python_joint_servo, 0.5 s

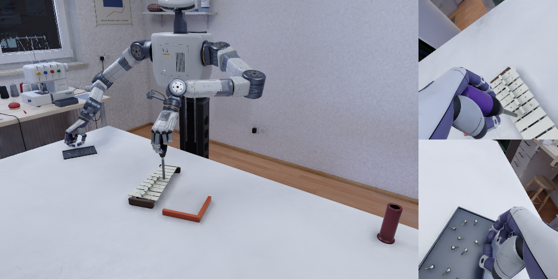R joints -3 57 -23 112 12 -59 95, 481 -373 17, 22 23 -95, 72 -69 0, 0, tips 17 36 106, 19 58 108, 7 44 74, -10 40 66, -21 39 60. L joints 70 44 -77 98 47 -70 57, 624 192 168, -3 -1 -100, -100 0 3, 27, tips 14 -23 124, 24 -65 125, 6 -65 125, -10 -43 56, -22 -42 51. Torso joints 708. Base. Camera 1510 714 617, -87 -33 -38, -36 93 1
right.servo_j([-0.058, 1.003, -0.407, 1.961, 0.214, -1.034, 1.653])
right.gripper.move(0.000)
right.move_thumb(0.017, 0.036, 0.106)
right.move_index(0.019, 0.058, 0.108)
right.move_middle(0.007, 0.044, 0.074)
right.move_ring(-0.010, 0.040, 0.066)
right.move_little(-0.021, 0.039, 0.060)
left.servo_j([1.224, 0.770, -1.342, 1.706, 0.824, -1.216, 0.994])
left.gripper.move(0.027)
left.move_thumb(0.014, -0.023, 0.124)
left.move_index(0.024, -0.065, 0.125)
left.move_middle(0.006, -0.065, 0.125)
left.move_ring(-0.010, -0.043, 0.056)
left.move_little(-0.022, -0.042, 0.051)
torso.move(0.708)
base.move(0.000, 0.000, 0.000)

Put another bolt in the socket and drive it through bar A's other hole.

right.servo_j([-0.056, 1.002, -0.408, 1.960, 0.215, -1.036, 1.651])
right.move_thumb(0.017, 0.037, 0.106)
right.move_index(0.019, 0.057, 0.108)
right.move_middle(0.006, 0.044, 0.073)
left.servo_j([1.219, 0.769, -1.345, 1.702, 0.818, -1.211, 0.994])
left.gripper.move(0.012)
left.move_thumb(0.017, -0.057, 0.111)
left.move_index(0.021, -0.048, 0.120)
left.move_middle(0.006, -0.049, 0.118)
left.move_ring(-0.010, -0.044, 0.056)
left.move_little(-0.021, -0.042, 0.051)
